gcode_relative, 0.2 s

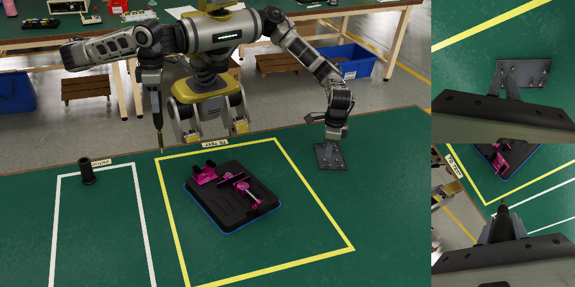R 335 -347 297, 0 0 -100, 92 -40 0, 34. L 514 179 63, 0 0 -100, -73 69 1, 12. Base. Camera 1231 -603 841, -72 36 -60, 45 89 0

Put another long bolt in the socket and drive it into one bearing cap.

T1 G91 G1 X3.2 Y3.1 Z-0.3 A-0.1 B0.1 C0.5 S24.3
T2 G91 G1 X-2.1 Y4.4 Z0.4 A0.0 B0.1 C0.6 S11.5
